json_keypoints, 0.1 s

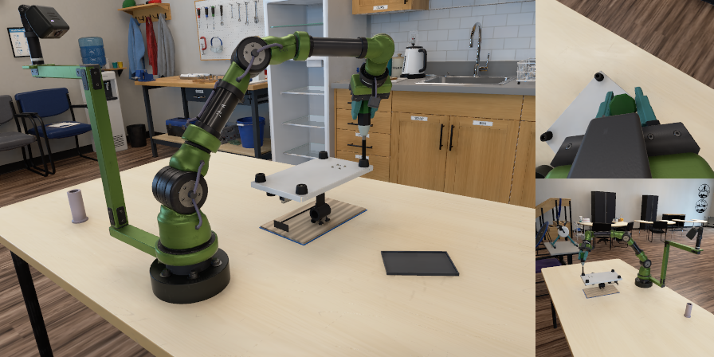R 551 -116 1047, 44 43 -78, 70 -72 0, 36. Camera -481 -666 1258, 71 63 -32, 65 -76 -6
{"arm": {"points": [497.7, -167.8, 1141.1, 531.5, -95.7, 1047.0, 570.6, -136.1, 1046.9]}}

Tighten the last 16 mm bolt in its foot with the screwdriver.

{"arm": {"points": [485.7, -168.8, 1167.6, 524.9, -99.1, 1075.1, 556.4, -132.6, 1074.7]}}
